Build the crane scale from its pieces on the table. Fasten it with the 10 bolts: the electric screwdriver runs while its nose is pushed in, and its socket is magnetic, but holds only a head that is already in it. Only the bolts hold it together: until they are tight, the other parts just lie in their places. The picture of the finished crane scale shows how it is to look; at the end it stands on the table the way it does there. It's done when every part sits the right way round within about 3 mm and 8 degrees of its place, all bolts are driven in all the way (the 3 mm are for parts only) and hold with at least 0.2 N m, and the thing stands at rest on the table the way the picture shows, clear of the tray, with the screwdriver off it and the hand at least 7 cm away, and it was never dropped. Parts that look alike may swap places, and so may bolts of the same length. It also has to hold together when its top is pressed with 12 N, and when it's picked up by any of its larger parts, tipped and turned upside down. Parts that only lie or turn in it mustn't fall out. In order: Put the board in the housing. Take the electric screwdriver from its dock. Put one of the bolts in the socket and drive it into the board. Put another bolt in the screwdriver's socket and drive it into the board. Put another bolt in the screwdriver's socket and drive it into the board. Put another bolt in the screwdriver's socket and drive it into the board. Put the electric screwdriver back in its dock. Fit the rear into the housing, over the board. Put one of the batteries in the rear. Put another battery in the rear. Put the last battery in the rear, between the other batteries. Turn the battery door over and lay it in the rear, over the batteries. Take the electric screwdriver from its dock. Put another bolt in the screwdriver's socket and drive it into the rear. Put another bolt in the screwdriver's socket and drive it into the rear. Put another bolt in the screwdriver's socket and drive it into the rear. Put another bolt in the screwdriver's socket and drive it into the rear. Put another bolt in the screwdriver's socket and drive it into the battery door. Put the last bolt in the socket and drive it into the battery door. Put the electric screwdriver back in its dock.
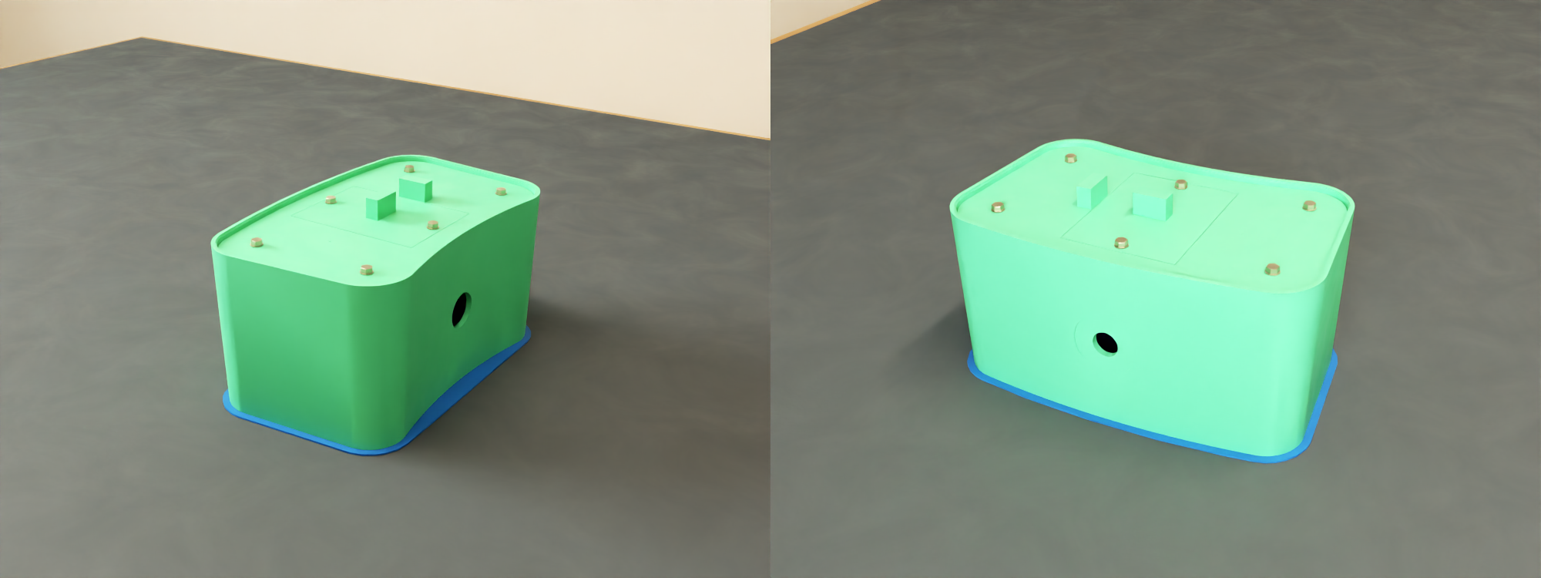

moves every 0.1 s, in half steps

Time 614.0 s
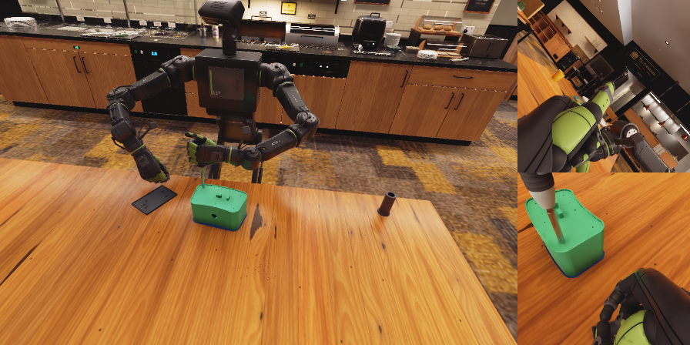C536 R420654460540583540537526411000t518539606i519553607m507544571r490541563l479540557e360608531 L446610456421491561559514579000t564405580i522460576m505463574r489464573l471454577e554613495

R448520474474476508500t500496500r500500502 L501508503
R449520472474476508500m500500501l500499501
R450522475475476511500r500499502
R449522477475476511500 L503510502
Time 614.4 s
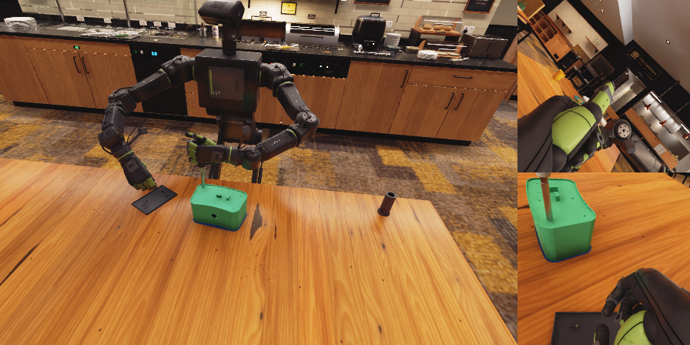C536 R407660453526592528554511416002t518534606i519560607m506544574r490541566l478539559e361610531 L446610456421492561559514579000t564405580i522460576m505463574r489464573l471454577e554612495

R448526478473476510500e505504496
R451530480474476508500
R463540485479480508500
R481550493485486505500
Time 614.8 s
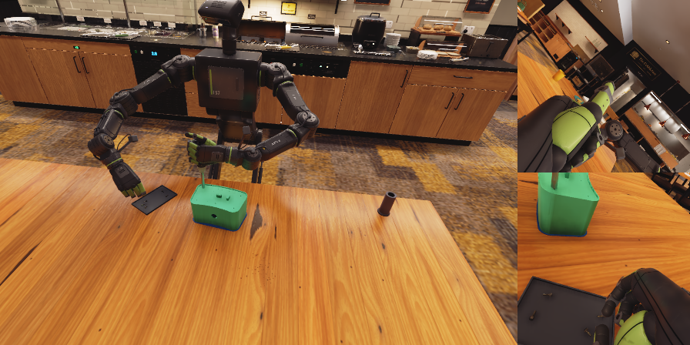C536 R396668448516598515567500426002t518534606i519560607m506544574r490540566l478539559e363613531 L446611456421492561559514579000t564405580i522460576m505463574r489464573l471454577e554612496

R492538498 Lr499499496
R500514500497498501500 L501510503
hold
hold
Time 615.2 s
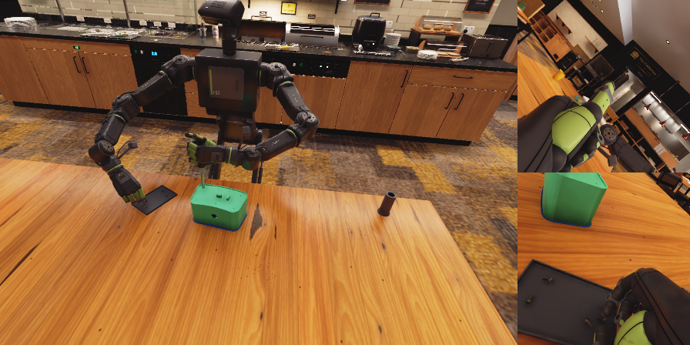C536 R395673447515598512569498428002t518534606i519560607m506544574r490540566l478539559e364615530 L446611456421492561559514579000t564405580i522460576m505463574r489465573l471454577e554612496

R499498502
hold
hold
hold
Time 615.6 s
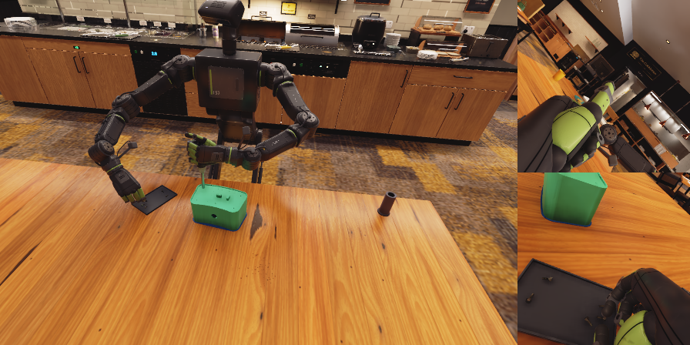C536 R395673447515598512569498428002t518534606i519560607m506544574r490540566l478539559e364615530 L446611456421492561559514579000t564405580i522460576m505463574r489465573l471454577e554612496

L502510501
hold
hold
hold
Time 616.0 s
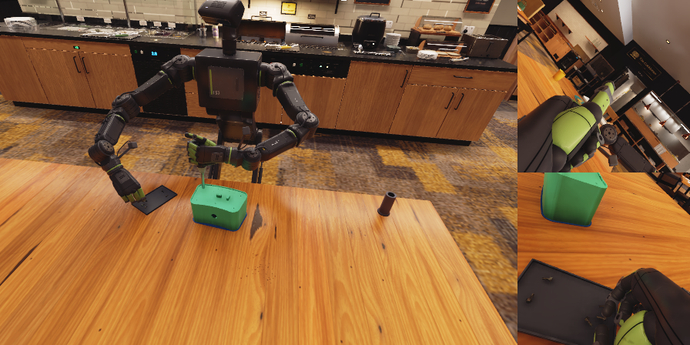C536 R395673447515598512569498428002t518534606i519560607m506544574r490540566l478539559e364615530 L446611456421492561559514579000t564405580i522460576m505463574r489465573l471454577e554612496

hold
hold
L503510502
hold
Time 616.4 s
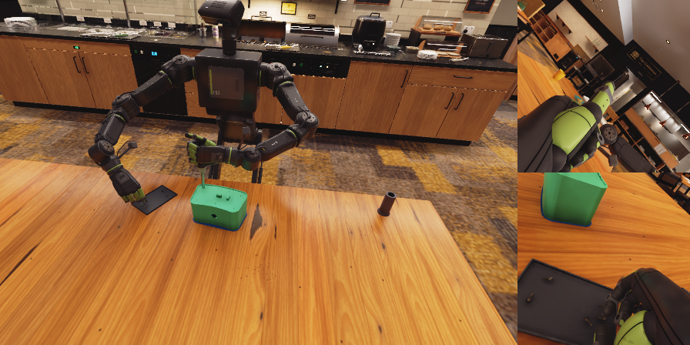C536 R395673447515598512569498428002t518534606i519560607m506544574r490540566l478539559e364615530 L446611456421492561559514579000t564405580i522460576m505463574r489465573l471454577e554613496

hold
hold
Lt496498499i500500495r500500495
hold
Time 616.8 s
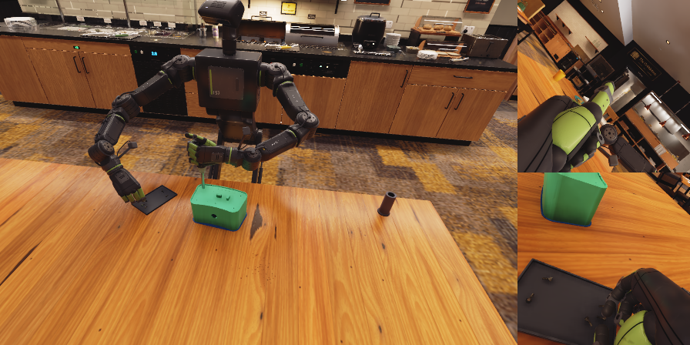C536 R395673447515598512569498428002t518534606i519560607m506544574r490540566l478539559e364615530 L446611456421492561559514579000t564405580i522460576m505463574r489465573l471454578e554613496

hold
Lt498499500
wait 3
L502506501502500501500t503501501
L502502501501500498500t504502501
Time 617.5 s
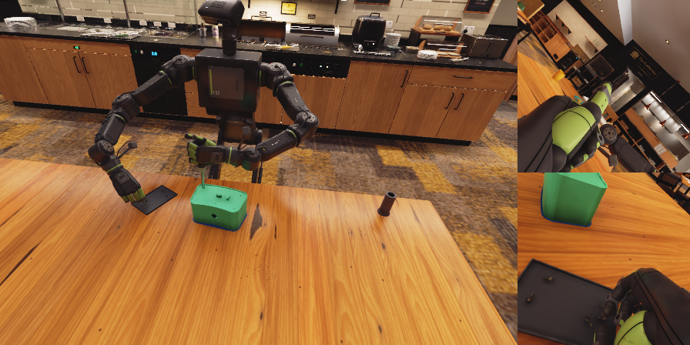C536 R395673447515598512569498428002t518534606i519560607m506544574r490540566l478539559e364615530 L446611456421492561560514579000t563403579i522460576m505464574r489465573l471454578e554612496

L502480501499500497500
L502444501
L503434499
L502462504499500502500
